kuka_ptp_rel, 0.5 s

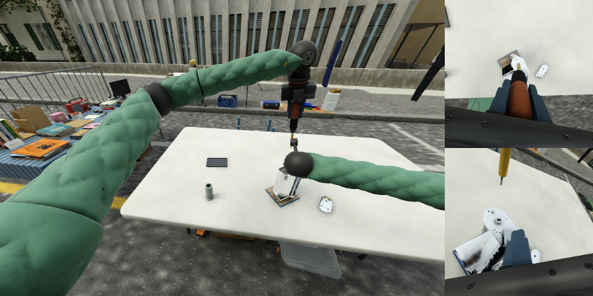R joints 78 55 -88 132 -156 102 55, 711 -266 243, 73 -39 -56, 1 -81 58, 0. L joints 99 11 -78 87 -85 92 69, 766 -202 447, 10 -18 -98, -16 -97 16, 29. Torso joints 660. Base. Camera 153 9 678, 82 12 -56, 14 -99 0

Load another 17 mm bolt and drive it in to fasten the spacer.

R: PTP_REL {A1 -1.05, A2 -0.84, A3 -1.47, A4 -0.24, A5 -4.21, A6 1.01, A7 1.05}
R: GRIP(0.3)
L: PTP_REL {A1 2.57, A2 -10.12, A3 -3.14, A4 -8.22, A5 4.26, A6 6.48, A7 23.68}
L: GRIP(0.0)
